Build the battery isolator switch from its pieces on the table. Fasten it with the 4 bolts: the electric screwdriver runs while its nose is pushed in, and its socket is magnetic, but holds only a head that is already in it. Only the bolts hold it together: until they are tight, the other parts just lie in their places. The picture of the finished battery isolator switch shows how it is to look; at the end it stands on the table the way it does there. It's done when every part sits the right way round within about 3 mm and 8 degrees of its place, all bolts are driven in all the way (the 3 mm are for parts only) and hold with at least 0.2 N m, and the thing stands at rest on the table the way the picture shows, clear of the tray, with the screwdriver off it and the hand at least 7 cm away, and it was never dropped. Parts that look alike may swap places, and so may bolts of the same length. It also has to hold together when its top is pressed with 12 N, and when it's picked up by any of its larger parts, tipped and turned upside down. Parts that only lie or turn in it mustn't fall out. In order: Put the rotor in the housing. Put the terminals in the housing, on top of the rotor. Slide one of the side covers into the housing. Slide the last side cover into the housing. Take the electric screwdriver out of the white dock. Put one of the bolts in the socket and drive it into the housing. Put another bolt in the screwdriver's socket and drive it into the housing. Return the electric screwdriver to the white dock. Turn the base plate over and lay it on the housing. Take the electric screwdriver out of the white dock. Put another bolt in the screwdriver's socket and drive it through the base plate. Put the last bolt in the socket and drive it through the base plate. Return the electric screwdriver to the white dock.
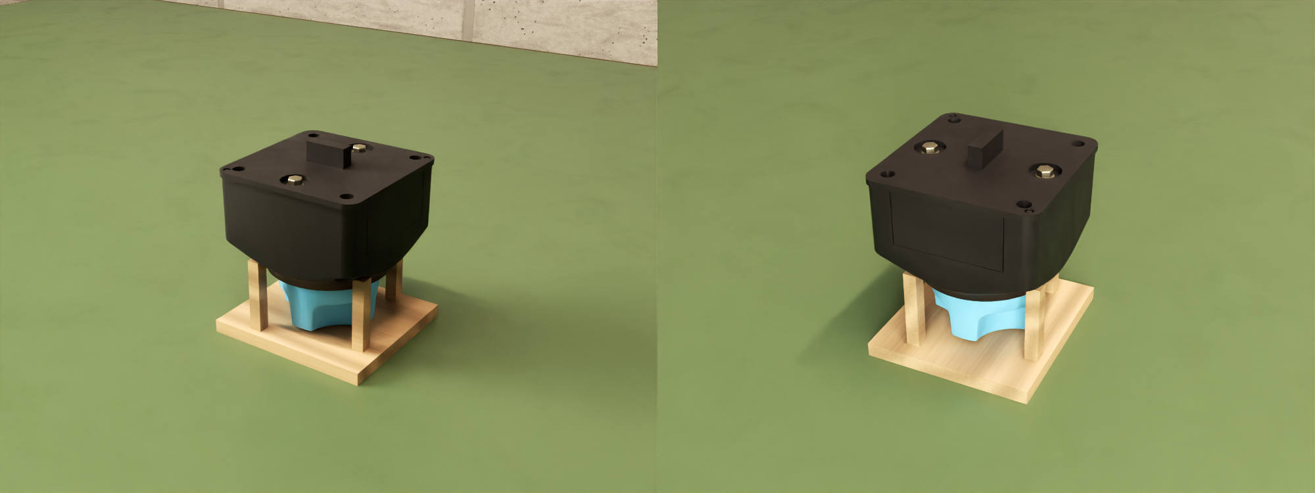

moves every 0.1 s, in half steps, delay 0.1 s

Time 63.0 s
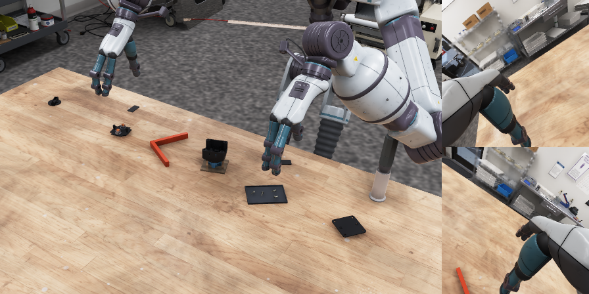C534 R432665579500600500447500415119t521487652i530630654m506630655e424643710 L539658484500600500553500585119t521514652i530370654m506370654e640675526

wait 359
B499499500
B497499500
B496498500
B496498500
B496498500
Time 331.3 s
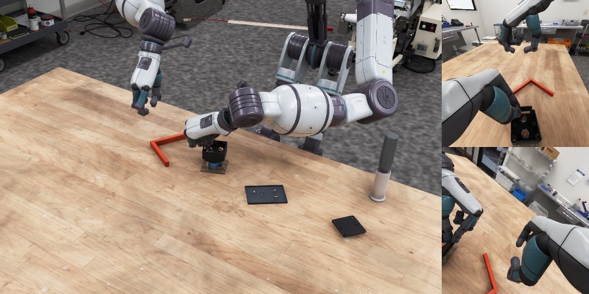C534 R451690581500600500463500407016t524533633i525584635m509554593e418620713 L491710567501588547600496505000t522453653i526437655m509444579e618682585

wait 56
L500502500
L502502500
L502504500
hold
hold
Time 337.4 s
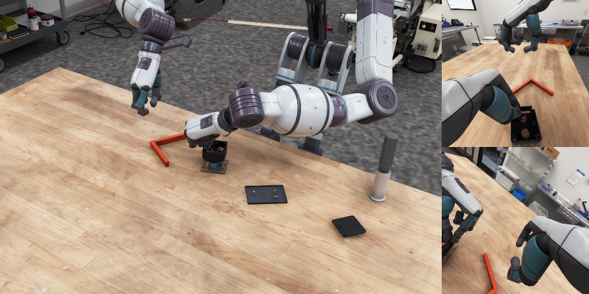C534 R451690581500600500463500407016t524533633i525584635m509554593e418620713 L491710567501588547600496505000t522453653i526437655m509444579e618682585

hold
L500502500
L498502500
hold
L500502500
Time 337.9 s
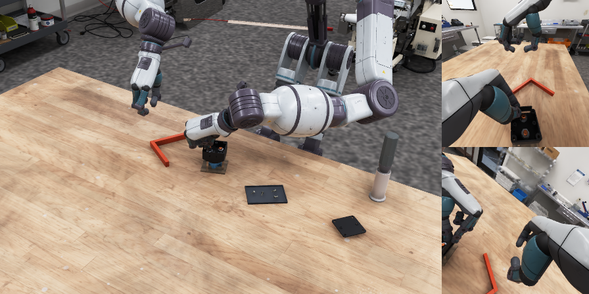C534 R451690581500600500463500407016t524533633i525584635m509554593e418620713 L491710567501588547600496505000t522453653i526437655m509444579e618682585

L502502500
hold
L500502500
hold
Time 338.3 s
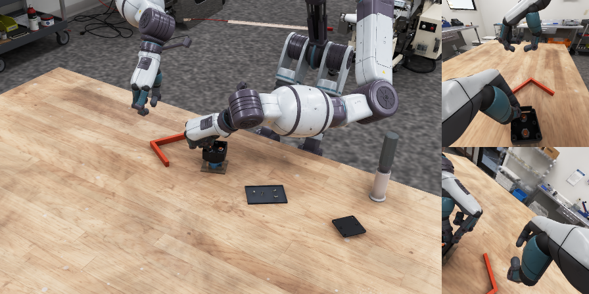C534 R451690581500600500463500407016t524533633i525584635m509554593e418620713 L491711567501588547600496505000t522453653i526437655m509444579e618682585

hold
hold
hold
hold
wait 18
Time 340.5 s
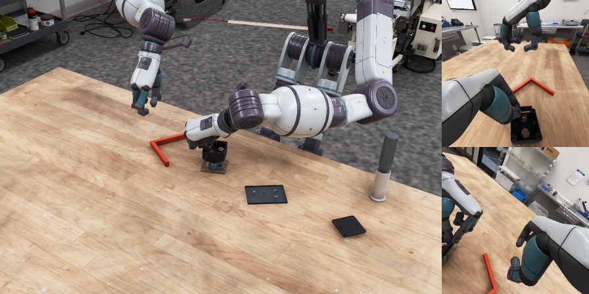C534 R451690581500600500463500407016t524533633i525584635m509554593e418620713 L491711567501588547600496505000t522453653i526437655m509444579e618682585

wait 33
Lt503487496i501507498
Lt501497499i500502499
Lt500501500i500499500
hold
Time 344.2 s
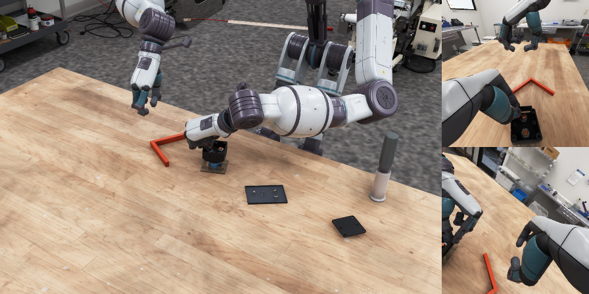C534 R451690581500600500463500407016t524533633i525584635m509554593e418620713 L491711567501588547600496505000t522454653i525436655m509444579e618682585

Lt501500500i500498501
Lt501500500
Lt501502499i499494501
Lt501506499i498487501m500501505
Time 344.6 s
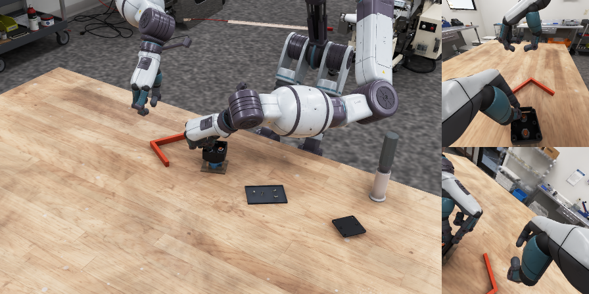C534 R451690581500600500463500407016t524533633i525584635m509554593e418620713 L491711567501588547600496505000t521457653i526436655m509444579e618682585

Lt500507500i498485500m500500507
Lt500504500i499490499m500500507
Lt499500500i500498499m500500504
Lt500498500i500503500m500500503
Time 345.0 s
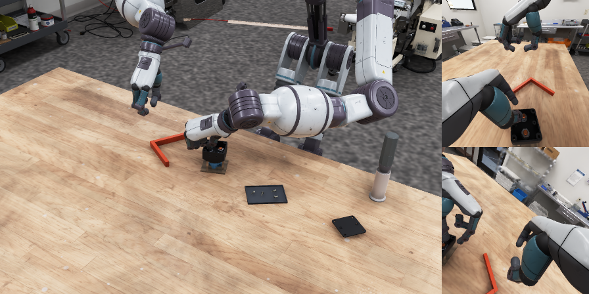C534 R451690581500600500463500407016t524533633i525584635m509554593e418620713 L491711567502588547600496505008t522462653i524423655m509445585e618682585

Lt500497500m500500503
Lt500497501
Lt500497501m500500503
Lm500500503
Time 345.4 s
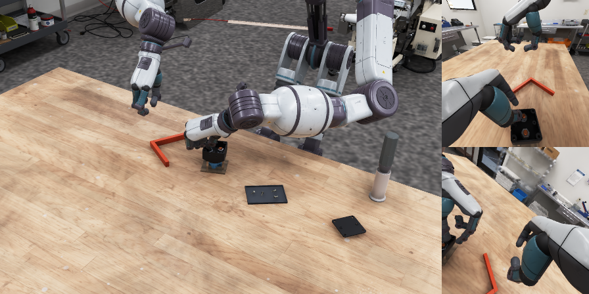C534 R451690581500600500463500407016t524533633i525584635m509554593e418620713 L491711567502588547600496505003t522459653i524426655m509445589e618682585

Lt500498500m500501504
hold
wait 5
L500498500t500502500i500498500
L500492500
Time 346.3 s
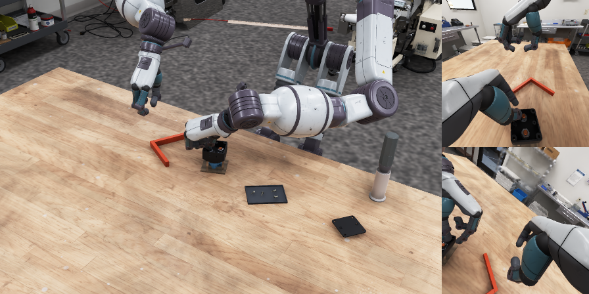C534 R451690581500600500463500407016t524533633i525584635m509554593e418620713 L491711567502588547600496505001t522457654i524426655m509446593e618682585

L500482500
L500470500e502486488
L500464500
L500468500
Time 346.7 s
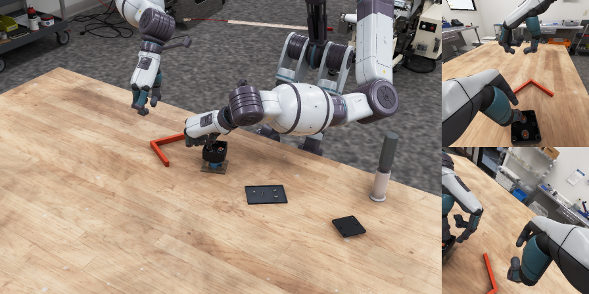C534 R451690581500600500463500407016t524533633i525584635m509554593e418620713 L491708567502588547600496505004t522459654i524424655m509446593e618681584

L500478502
L500488500
hold
hold
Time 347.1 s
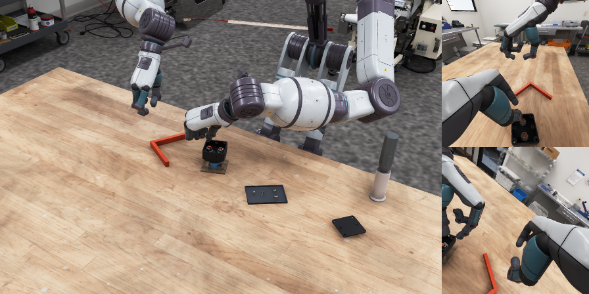C534 R451690581500600500463500407016t524533633i525584635m509554593e418620713 L492703567501589547600496505004t522459654i524424655m509446593e618679583

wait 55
Rt500500501i500501501
Rt501495507i500508510m499500510
Rt500479518i501525519m498512535
Rt502464519i503537517m499545556
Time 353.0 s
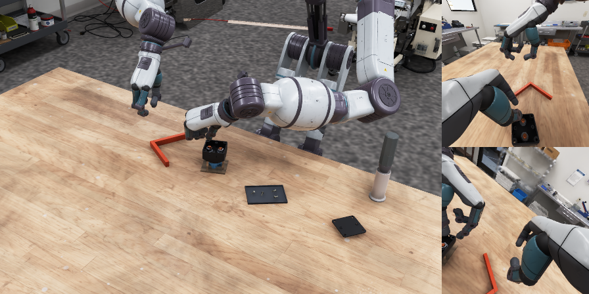C534 R451690581500600500463500407018t524532635i525586638m509554595e418620713 L492703567502588547600496505004t522459654i524424655m509446593e618679583

Rt501463512i507535507m501572549
Rt498473502i507520500m502554527
Rt496487498i505508498m502532503
Rm501514499
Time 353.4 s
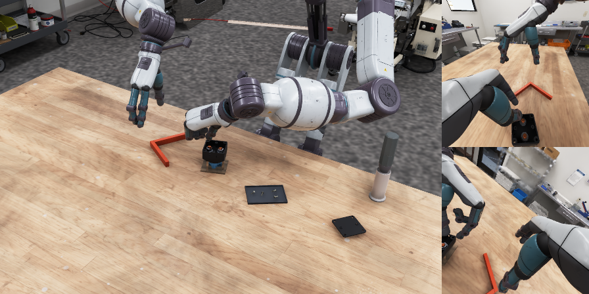C534 R451690581500600500463500407115t524489653i532629654m509619656e418620713 L492703567502588547600496505004t522459654i524424655m509446593e618679583

hold
Ri501503499
hold
hold
hold
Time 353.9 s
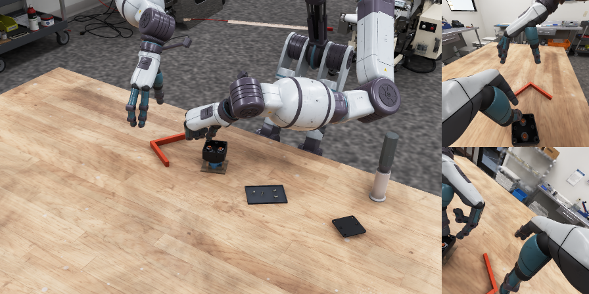C534 R451690581500600500463500407119t522486652i533627655m509630655e418620713 L492703567502588547600496505004t522459654i524424655m509446593e618679583

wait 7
R504500498t500502501i500498500m500497500 L500498500
R514498496t500506501i500495500m500494500 L500494500
R530496491500498500500t500509501i500492500m500491500 L506486494
R550494487500494500500t500511501i501495499m500490500 L520474486498498500500
R568492483500492500500t500511501m500489500 L537466475494496500500
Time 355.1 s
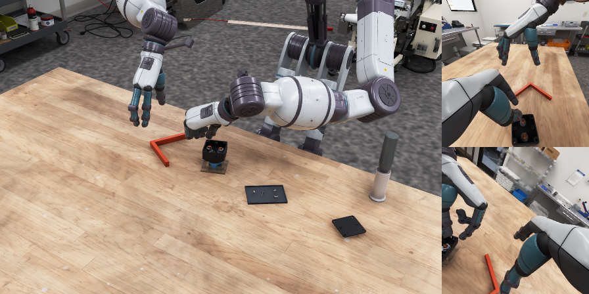C534 R453690580500600500463500407111t522491653i533619657m509624655e419620711 L492701566502588547600496505004t522459654i524424655m509446593e618679582

R584490478500490500500i500496498m500489500e511502452 L553462465492496500500
R593486472500490500500i500493499m500489500 L563460455490496498500
R597486468500490500500t500501498i500490500m500489500 L573460446490494498500
R601488468500488500500t500504499i500490500m500495500e520504430 L579464444488494498500
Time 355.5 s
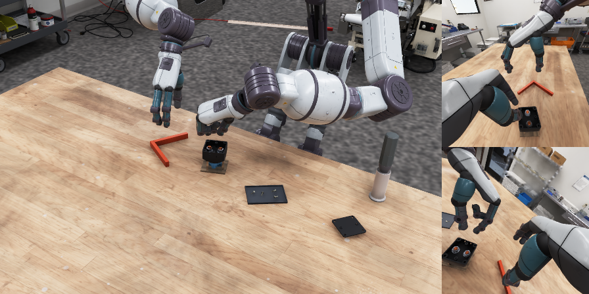C534 R469688576500600500469500405089t522502654i534612654m509611655e421621702 L502694559500591542600496508004t522459654i524424655m509446593e627675579

R603488472500488500500t500508499i500495500m500495500 L579464446488494498500
R605486474500488500500t499510500i500496500m500496500 L575460450488494498500
R604490476502490500500t500501500m500497500e530502427 L577460446490494498500
R599492474502490500500t500504500i500495500m500495499 L579462442488494498500
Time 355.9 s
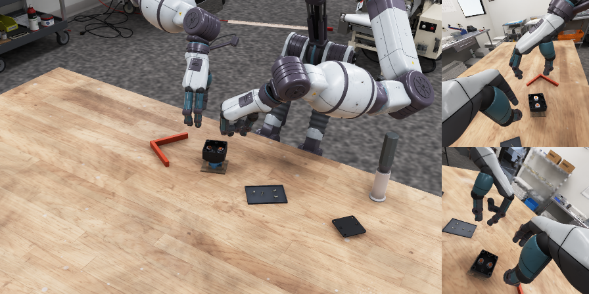C534 R488686570500600500476500403076t522508653i534604655m509604655e425623688 L516687549500594535599496513004t522459654i524424655m509446593e640670577

R595490474500490500500t500507500i500494500m500495499 L577464442488494498500
R598492476500488500500i500494500e535502431 L575466446490494498500
R599488474500488500500t500502500i500502500m500502501 L573464450490494498500
R603486470500490498500e546498423 L575462448488494498500
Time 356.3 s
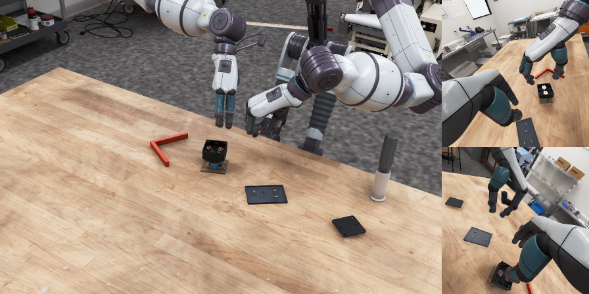C534 R511684565500600501485501401062t522516653i534598655m509598654e433623673 L533679536499597526598496518004t522459654i524424655m509446593e652664575

R607486470500490498500i500504500 L579460444488494498500e558462499
R605486472500488500500 L579460442488494498500
R601486474500488500500 L579462442488494498500
R597486474500490500500e557498435 L577464444488494498500
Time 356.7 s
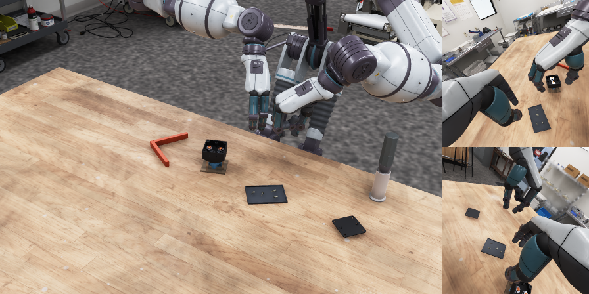C534 R533680559500600501493501400066t521515653i534601655m509601655e443623657 L549671524499598517597497523004t522459654i524424655m509446593e664657575

R593484474500490500500 L579460442488494498500
R594484476500490500500e559492441 L579460444488494498500
R599486474500488498500 L577462446488494498500
R603486470498488498500e569494441 L571464450488494498500
